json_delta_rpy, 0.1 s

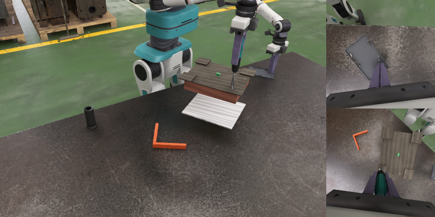R 580 -248 323, -2 0 -100, -24 97 0, 27. L 500 327 16, -1 0 -100, 14 99 0, 2. Base. Camera 1045 -1125 802, -56 58 -59, 72 69 0

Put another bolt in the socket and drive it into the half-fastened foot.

{"right": {"position": {"x": 0.0, "y": -0.2, "z": 0.6}, "grip": 0.00}, "left": {"grip": 0.00}}
